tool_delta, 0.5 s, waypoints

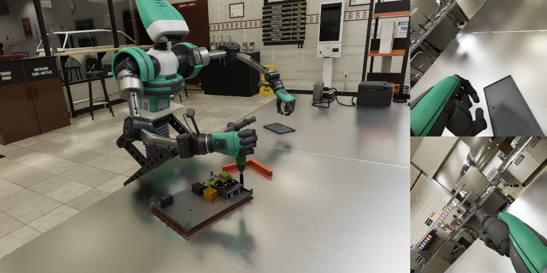R 138 284 853, 88 -4 48, 47 -11 -87, 0, tips 66 95 80, 22 42 74, 5 40 74, -11 39 73, -29 45 75. L 388 420 1482, 0 100 0, -55 0 83, 3, tips 17 -34 106, 18 -60 108, 7 -43 74, -10 -40 66, -21 -39 59. Base. Camera 484, -2 32 95, 100 6 0

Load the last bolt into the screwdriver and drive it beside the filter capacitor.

R500500500500500500500t499500500i500502497m500502496r500501497l500500499 L500502522500500429497t502482492i503516492m500500494r500500495l501499496 B500500500
